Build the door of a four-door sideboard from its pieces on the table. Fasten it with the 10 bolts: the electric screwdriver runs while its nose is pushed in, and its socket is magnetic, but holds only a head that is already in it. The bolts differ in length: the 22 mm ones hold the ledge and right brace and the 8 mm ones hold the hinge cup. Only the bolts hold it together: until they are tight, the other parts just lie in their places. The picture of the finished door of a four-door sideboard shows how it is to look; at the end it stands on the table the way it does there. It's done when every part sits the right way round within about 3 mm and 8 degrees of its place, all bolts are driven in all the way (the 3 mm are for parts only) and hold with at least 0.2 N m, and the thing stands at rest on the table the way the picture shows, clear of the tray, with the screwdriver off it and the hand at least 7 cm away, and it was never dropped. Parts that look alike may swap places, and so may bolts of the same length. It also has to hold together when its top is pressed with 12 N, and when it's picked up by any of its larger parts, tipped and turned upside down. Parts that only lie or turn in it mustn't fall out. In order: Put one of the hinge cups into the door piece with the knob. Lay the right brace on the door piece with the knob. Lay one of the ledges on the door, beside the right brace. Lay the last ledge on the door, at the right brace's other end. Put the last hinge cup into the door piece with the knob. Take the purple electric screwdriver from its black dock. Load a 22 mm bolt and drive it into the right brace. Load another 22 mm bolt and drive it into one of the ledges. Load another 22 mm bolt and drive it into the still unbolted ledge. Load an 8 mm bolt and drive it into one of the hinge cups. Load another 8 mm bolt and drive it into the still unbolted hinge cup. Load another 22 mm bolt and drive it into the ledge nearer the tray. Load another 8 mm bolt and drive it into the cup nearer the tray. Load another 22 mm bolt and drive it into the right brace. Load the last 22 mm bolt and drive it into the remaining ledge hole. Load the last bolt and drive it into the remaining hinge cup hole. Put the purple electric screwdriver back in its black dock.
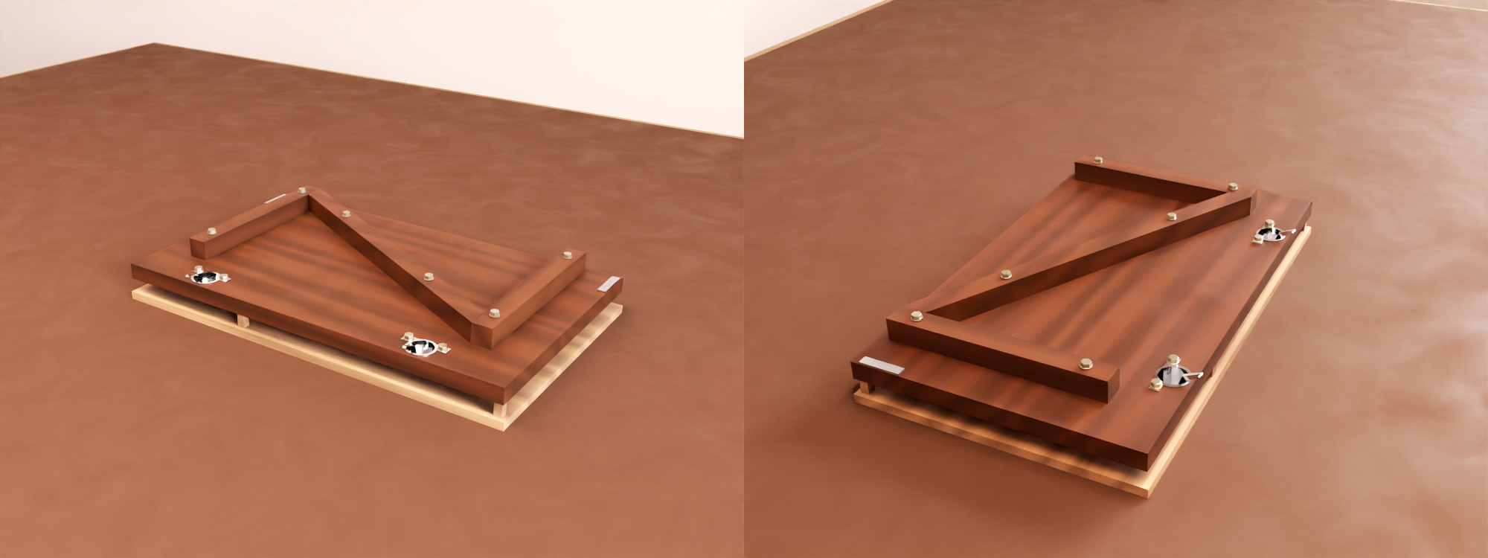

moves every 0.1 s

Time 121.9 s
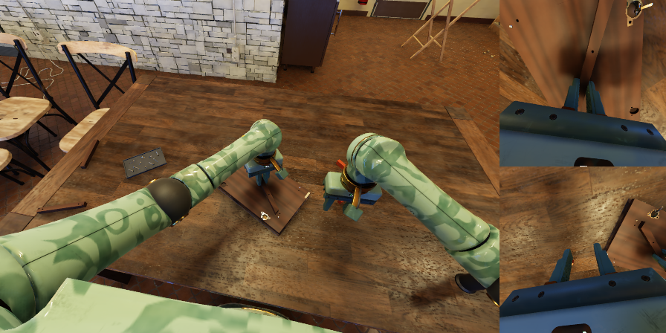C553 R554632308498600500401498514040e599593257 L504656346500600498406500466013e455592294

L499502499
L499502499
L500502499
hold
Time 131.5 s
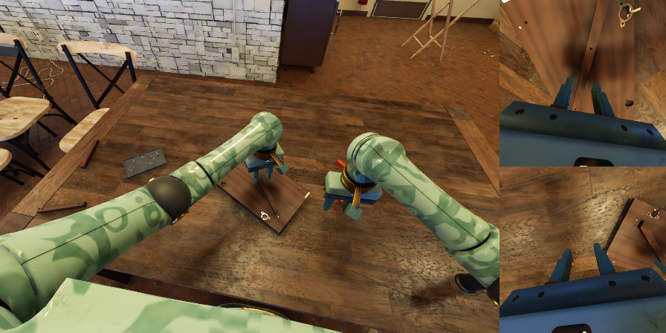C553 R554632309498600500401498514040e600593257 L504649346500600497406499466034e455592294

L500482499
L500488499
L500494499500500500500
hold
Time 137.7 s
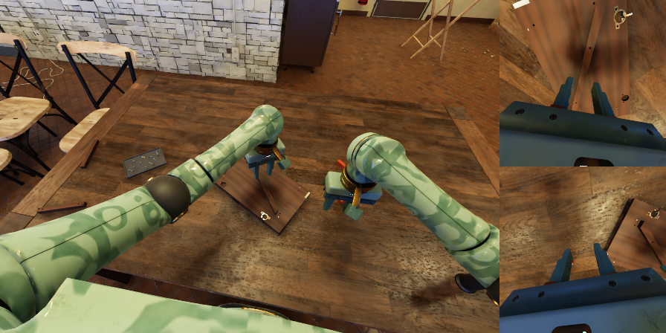C553 R554632309498600500401498514040e599593257 L504645346500600497406499466034e455591295

L491499500
L480500500500502500497
L468500502501503500500
L459500503500503500500
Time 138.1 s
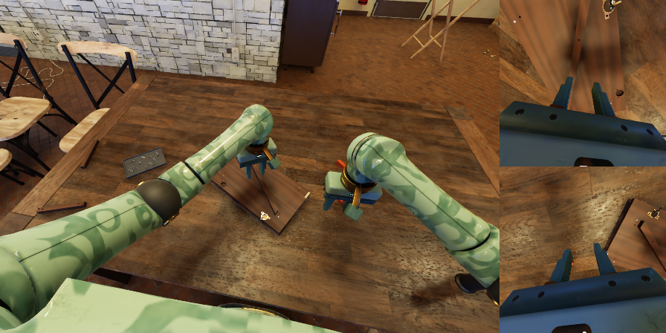C553 R554632309498600500401498514040e599593257 L496645347500600498405499469036e448594293

L453500503500504500500
L451500504500505500500
L450501504500505500500
L449501504500504501500
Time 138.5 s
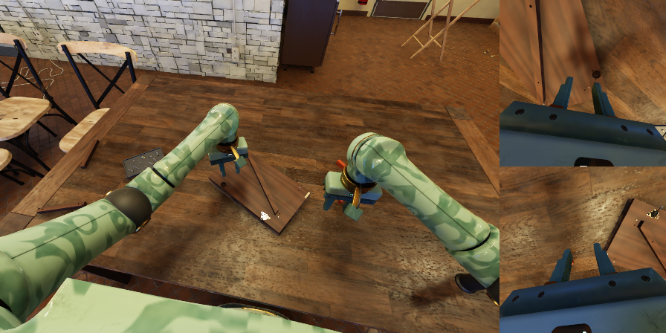C553 R554632309498600500401498514040e600593257 L475645349500600498403500475036e432598291

L449501504500504501500
L449501504500504500500
L449502502500504500500
L449501502500505501500
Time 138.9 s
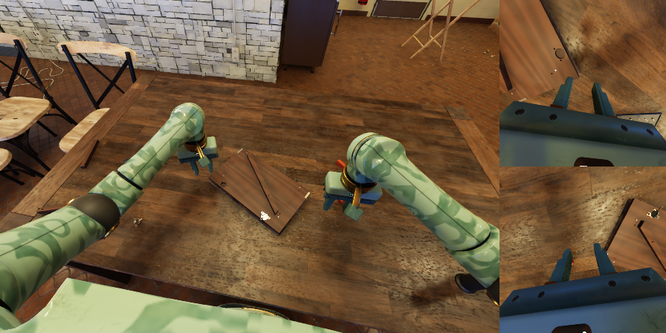C553 R554632309498600500401498514040e600593257 L453645350500600499402500481036e417598288

L449501504500505501500
L449500505500504500500
L449501504500504500500
L451500504501504500500
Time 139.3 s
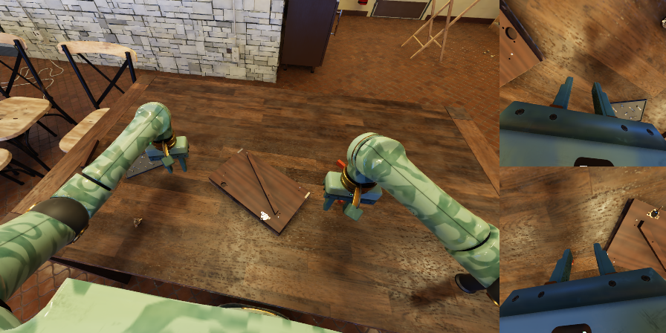C553 R554632309498600500401498514040e600593257 L431646352500600499401500488036e404595284

L454501503501504500500
L462500502500503500500
L473500501500502501500
L485500501
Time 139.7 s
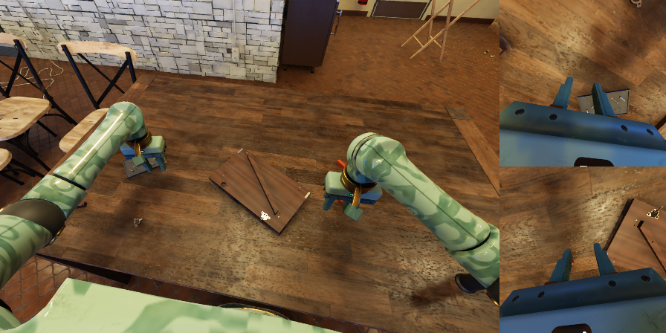C553 R554632309498600500401498514040e600593257 L415646353500600499400500493036e397592282

L494500500
L499499500500500500500
hold
hold
B500501500
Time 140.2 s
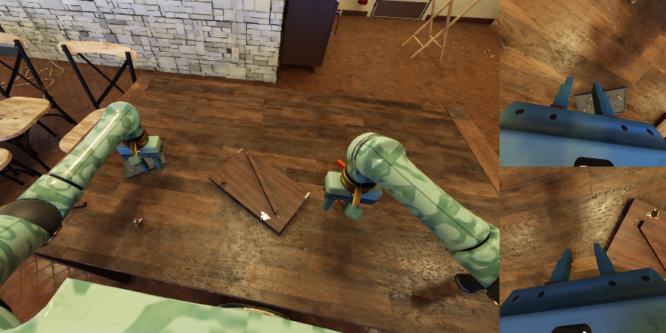C553 R554632309498600500401498514040e600593257 L413646353499600499400499493036e396592282

B501506500
B502514500
B502524500
B503532500
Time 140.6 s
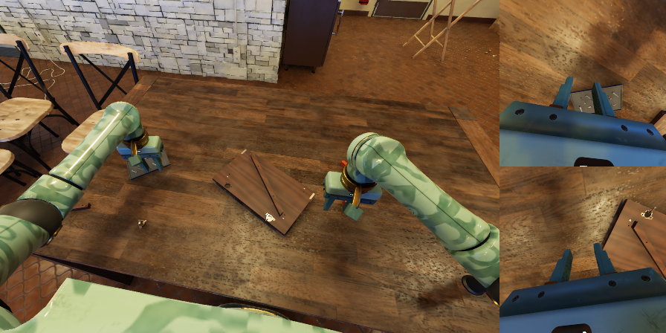C553 R553632309498600500401498514040e599593257 L413646353499600499400499493036e395592282

B504539500
B505546500
B506552500
B506556500
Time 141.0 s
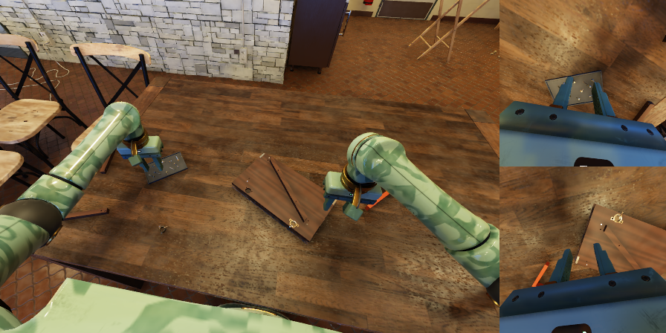C553 R553632309498600500401498514040e599593257 L413646353499600499400499493036e396592282

B506558500
B506559499
B506559499
B506557500
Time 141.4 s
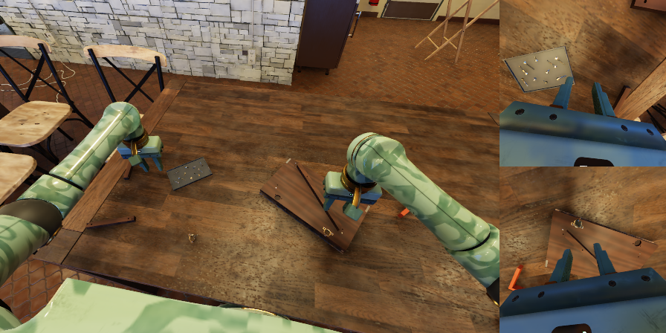C553 R554632309498600500401498514040e600593257 L413646353499600499400499493036e396592282

B505553500
B505548500
B505543500
L501499499 B504535500
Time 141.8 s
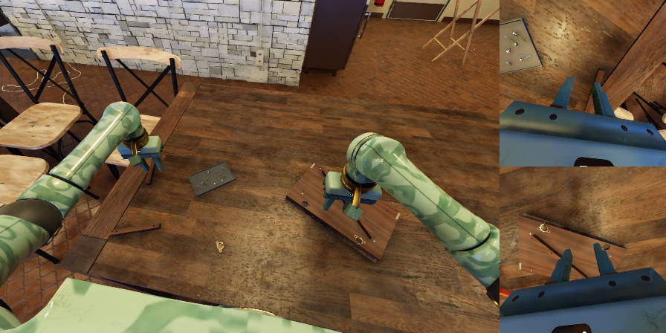C553 R554632309498600500401498514040e600593257 L413646353499600499400499493036e396592282

B503527500
R501500499500500500500 B502518500
B500509500
hold
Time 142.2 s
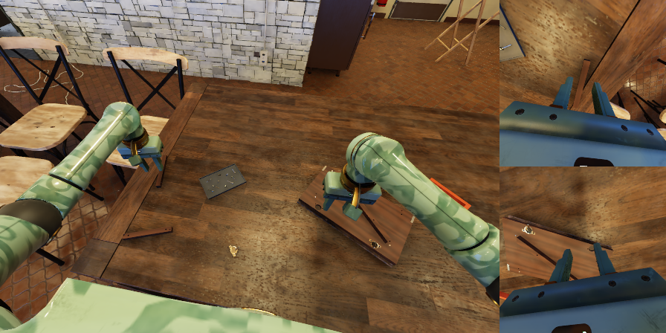C553 R554632308499600499401499514040e600593257 L413646353500600499400500493036e397592281

hold
hold
hold
hold
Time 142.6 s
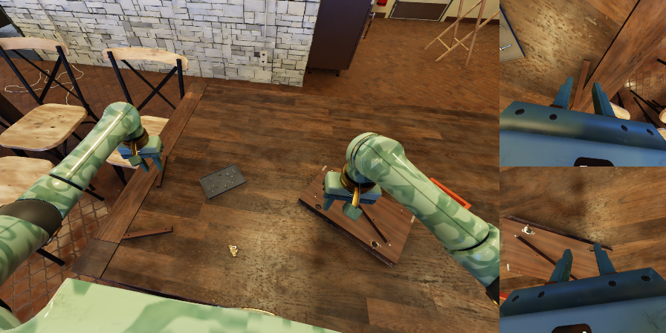C553 R554632309498600500401498514040e599593257 L413646353499600499400499493036e396592281

hold
hold
hold
hold
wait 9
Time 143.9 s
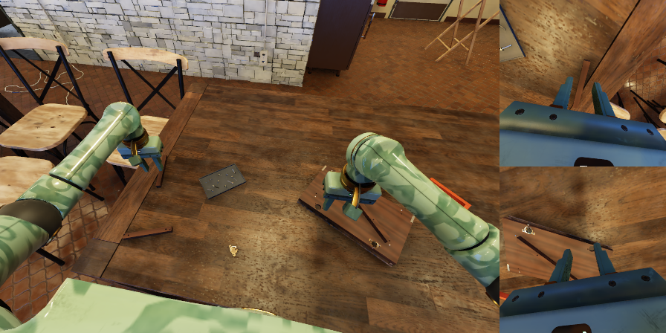C553 R554632309498600500401498514040e599593257 L413646353499600499400499493036e396592282

L500501500
L500505500
L499511499
L498519499
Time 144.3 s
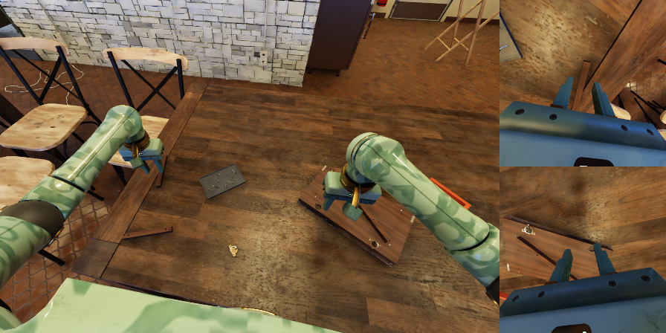C553 R554632309498600500401498514040e599593257 L413650353499600499400499493036e397593281

L498524499
L498524500
L498521500
L499516500
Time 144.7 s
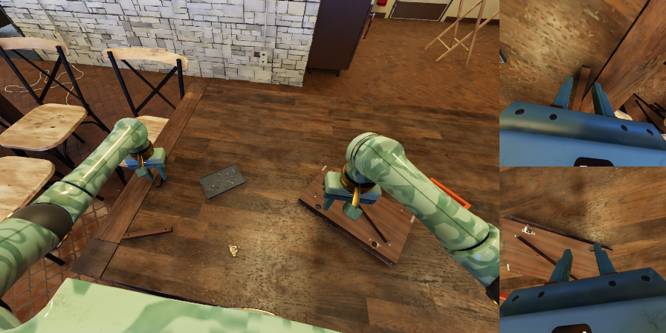C553 R554632309498600500401498514040e599593257 L412660353500600499400499493036e399595281

L500512500
L501508500
L500505500
hold
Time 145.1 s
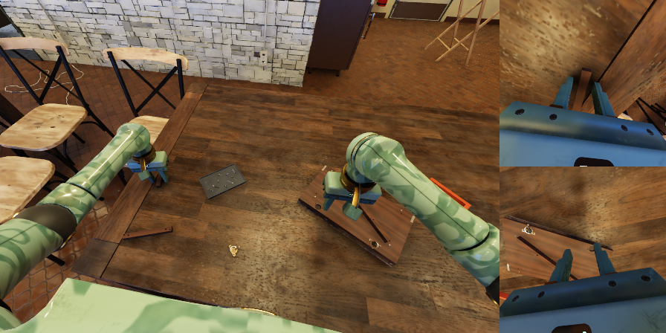C553 R554632309498600500401498514040e599593257 L412663353499600499400499493036e401596281

hold
hold
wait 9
L500500499500500500464
hold
